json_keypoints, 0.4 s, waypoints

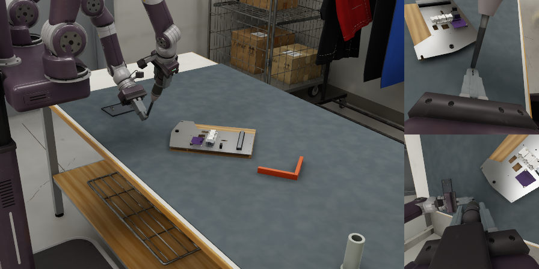R 430 -103 237, 20 49 -85, 19 -87 -45, 36. L 410 -3 65, 9 -74 -67, -99 -12 1, 2. Base. Camera -430 -1482 845, 54 71 -45, 80 -59 2
{"right": {"points": [406.7, -161.4, 339.3, 424.8, -78.5, 250.0, 435.6, -127.3, 224.4]}, "left": {"points": [399.4, 85.6, 144.9, 399.1, -4.7, 65.1, 420.7, -2.0, 65.0]}, "base": [0.0, 0.0, 0.000]}

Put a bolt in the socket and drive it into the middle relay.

{"right": {"points": [405.8, -158.3, 333.3, 425.3, -80.0, 241.6, 434.3, -120.2, 220.8]}, "left": {"points": [400.0, 85.8, 144.7, 400.3, -4.7, 65.1, 420.6, -2.2, 65.0]}, "base": [0.0, 0.2, 0.000]}
